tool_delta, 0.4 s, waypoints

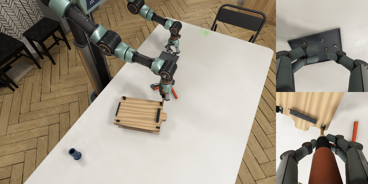R 105 890 566, -1 100 3, -24 -3 97, 19, tips 0 -18 145, 12 17 146, -12 18 146. L 217 1038 1057, 0 100 0, 72 0 -70, 11, tips 0 14 130, 12 -13 131, -12 -14 130. Base. Camera 1088, -4 83 56, 100 5 0

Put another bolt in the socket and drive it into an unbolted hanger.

R500500494500500500485t500532483i500476489m500475489 L500500500500500500501t500499500i500500500m500500500 B500500500
